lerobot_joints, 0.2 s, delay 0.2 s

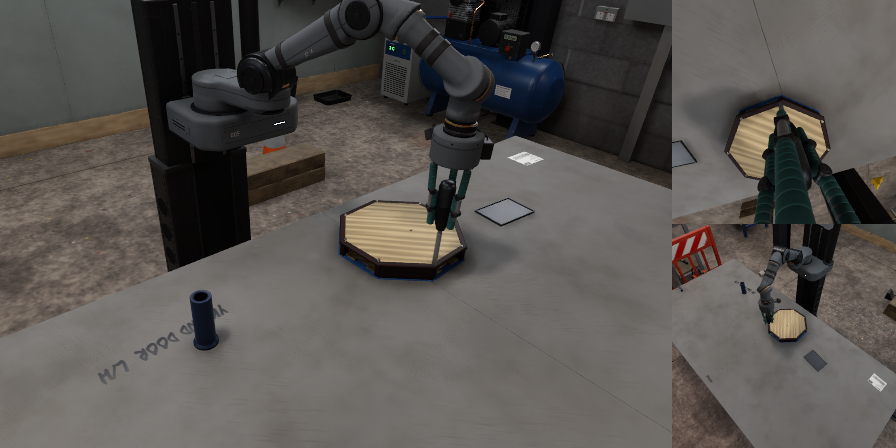R joints -13 -7 50 73 -18 69 -25, 634 193 163, -3 0 -100, 43 -90 -2, 35. Torso joints 778. Base. Camera 1184 -618 715, -63 58 -52, 66 75 4
{"j1.pos": -13.1, "j2.pos": -7.0, "j3.pos": 49.8, "j4.pos": 72.8, "j5.pos": -17.9, "j6.pos": 68.9, "j7.pos": -24.8, "grip.pos": 27, "t1.pos": 778.1, "forward.pos": 0.0, "left.pos": 0.0, "turn_left.pos": 0.0}

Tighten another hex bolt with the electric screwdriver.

{"j1.pos": -13.0, "j2.pos": -7.0, "j3.pos": 50.1, "j4.pos": 73.2, "j5.pos": -17.5, "j6.pos": 68.2, "j7.pos": -24.3, "grip.pos": 21, "t1.pos": 777.9, "forward.pos": 0.0, "left.pos": -0.1, "turn_left.pos": 0.0}
